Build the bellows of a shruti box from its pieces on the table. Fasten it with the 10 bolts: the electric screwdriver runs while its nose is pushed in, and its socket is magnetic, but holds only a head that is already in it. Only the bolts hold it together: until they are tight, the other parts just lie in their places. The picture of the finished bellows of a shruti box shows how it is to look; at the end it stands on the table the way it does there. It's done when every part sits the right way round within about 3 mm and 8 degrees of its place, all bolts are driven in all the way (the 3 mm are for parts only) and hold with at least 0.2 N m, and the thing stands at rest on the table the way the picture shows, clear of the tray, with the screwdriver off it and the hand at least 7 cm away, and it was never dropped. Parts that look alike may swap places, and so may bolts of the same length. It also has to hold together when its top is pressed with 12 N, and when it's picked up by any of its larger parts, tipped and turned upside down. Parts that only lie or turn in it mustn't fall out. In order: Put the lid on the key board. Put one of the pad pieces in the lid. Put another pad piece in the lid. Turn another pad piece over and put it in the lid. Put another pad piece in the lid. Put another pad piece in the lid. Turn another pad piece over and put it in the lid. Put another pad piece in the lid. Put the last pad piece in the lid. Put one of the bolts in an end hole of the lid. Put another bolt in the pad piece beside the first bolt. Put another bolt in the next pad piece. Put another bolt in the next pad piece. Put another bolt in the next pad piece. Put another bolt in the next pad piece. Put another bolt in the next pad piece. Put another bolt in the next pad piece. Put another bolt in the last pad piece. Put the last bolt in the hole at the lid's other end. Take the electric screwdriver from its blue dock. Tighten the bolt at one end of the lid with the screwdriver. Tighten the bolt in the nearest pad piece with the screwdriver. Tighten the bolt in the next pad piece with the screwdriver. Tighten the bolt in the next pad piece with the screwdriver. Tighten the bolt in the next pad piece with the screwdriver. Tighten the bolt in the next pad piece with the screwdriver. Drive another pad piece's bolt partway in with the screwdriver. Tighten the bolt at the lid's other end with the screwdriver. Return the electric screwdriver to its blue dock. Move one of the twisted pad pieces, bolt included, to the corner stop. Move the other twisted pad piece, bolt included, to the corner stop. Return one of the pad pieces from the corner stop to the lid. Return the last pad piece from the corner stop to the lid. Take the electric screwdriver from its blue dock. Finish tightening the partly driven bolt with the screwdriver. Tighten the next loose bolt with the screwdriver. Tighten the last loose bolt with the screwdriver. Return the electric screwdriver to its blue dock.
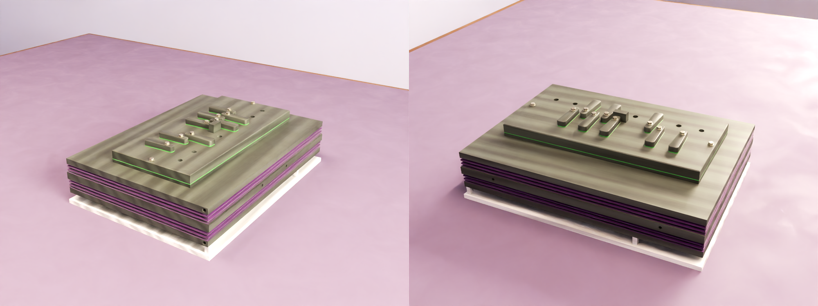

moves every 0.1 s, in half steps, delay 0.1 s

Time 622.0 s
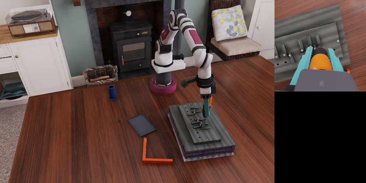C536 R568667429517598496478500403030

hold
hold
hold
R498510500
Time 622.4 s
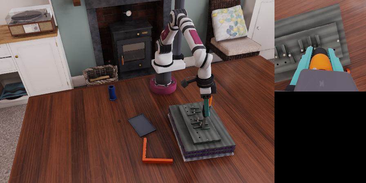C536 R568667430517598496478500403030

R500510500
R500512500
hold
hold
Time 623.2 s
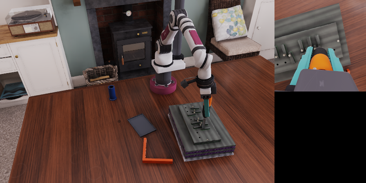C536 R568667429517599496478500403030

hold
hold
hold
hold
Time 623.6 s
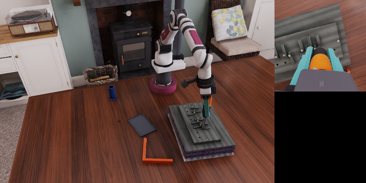C536 R568667430517598496478500403030

hold
hold
hold
hold
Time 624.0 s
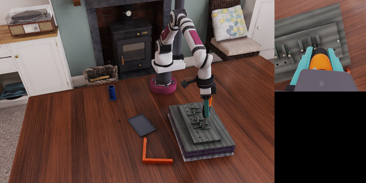C536 R568668430517598496478500403030

hold
R500510502
hold
hold
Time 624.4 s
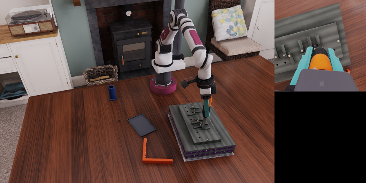C536 R568668430517598496478500403030

hold
hold
hold
R500510500
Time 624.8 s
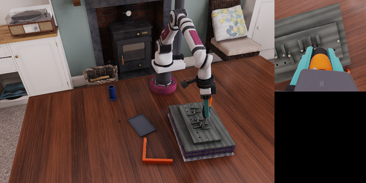C536 R568668430517598496478500403030

hold
hold
hold
hold
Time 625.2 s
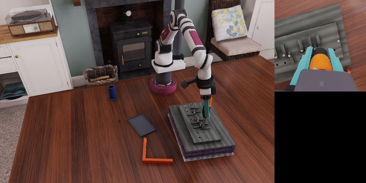C536 R568668429517598496478500403030

R500510502
hold
hold
hold
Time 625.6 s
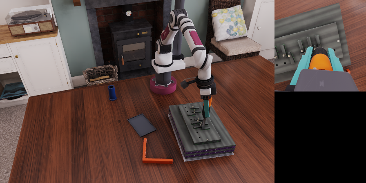C536 R568668430517598496478500403030

R500510500
hold
hold
hold
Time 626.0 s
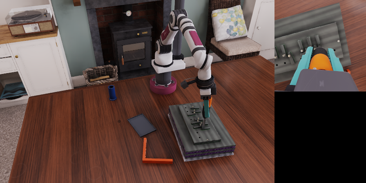C536 R568668429517598496478500403030

hold
R500510502
hold
hold
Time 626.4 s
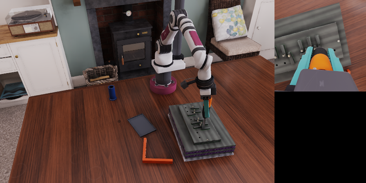C536 R568668430517598496478500402030

hold
hold
R500508500
R500504500
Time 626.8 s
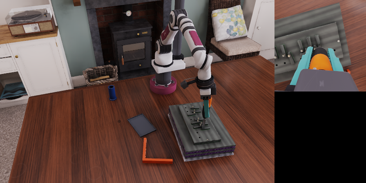C536 R568668430517598496478500403030

R500500500
R500500500
R500500500
R500500500
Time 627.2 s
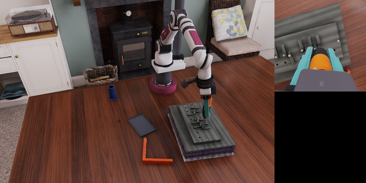C536 R568668429517598496478500402030

hold
hold
hold
hold
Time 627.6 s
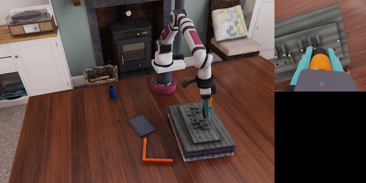C536 R568667429517598496478500402030

hold
hold
hold
hold
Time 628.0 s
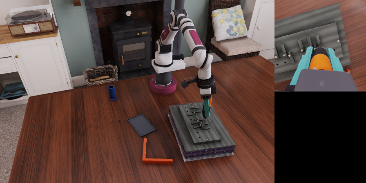C536 R568667429517598496478500403030

hold
hold
hold
hold
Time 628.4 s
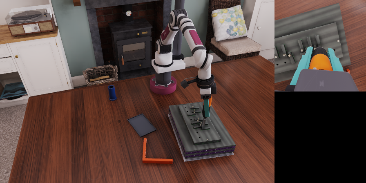C536 R568667429517598496478500403030

hold
hold
hold
hold
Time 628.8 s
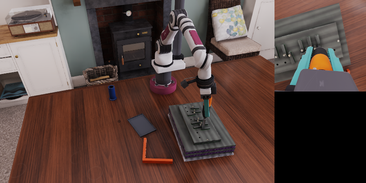C536 R568667429517598496478500403030

hold
hold
hold
hold
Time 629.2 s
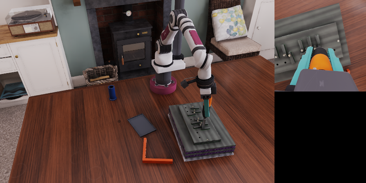C536 R568667429517598496478500403030

hold
hold
hold
hold
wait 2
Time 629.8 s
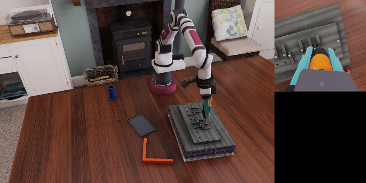C536 R568667429517598496478500403030

hold
hold
hold
hold
